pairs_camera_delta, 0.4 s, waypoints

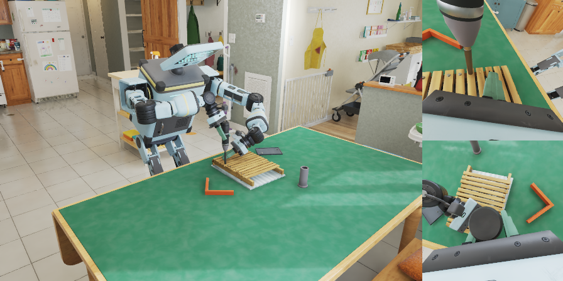R 75 -22 1662, 47 88 10, -45 33 -83, 36. L 71 92 1761, -82 58 -2, -27 -35 90, 0. Base. Camera 804, 0 -93 -37

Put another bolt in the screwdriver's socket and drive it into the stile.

R: position x=+1 y=+7 z=+2 rotation rx=+0.8 ry=+0.3 rz=+0.4 grip=-11 | L: position x=+0 y=+1 z=+0 rotation rx=+0.0 ry=-0.9 rz=+0.0 | base forward=+0 left=+0 turn_left=+0.0
